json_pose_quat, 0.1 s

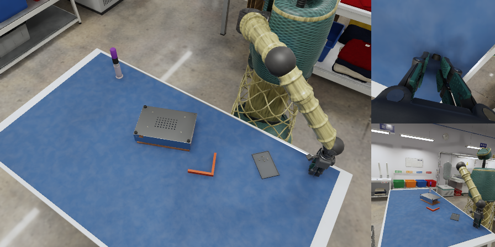R 599 290 781, 0 -1 -100, -100 0 0, 27. Base. Camera 1462 -102 2132, -56 -20 -81, -32 95 -1
{"arm": {"position": [0.599, 0.290, 0.781], "rotation": [0.001, 0.707, -0.707, 0.004], "gripper": 0.027}, "base": [0.000, 0.000, 0.000]}

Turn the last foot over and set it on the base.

{"arm": {"position": [0.598, 0.281, 0.780]}}
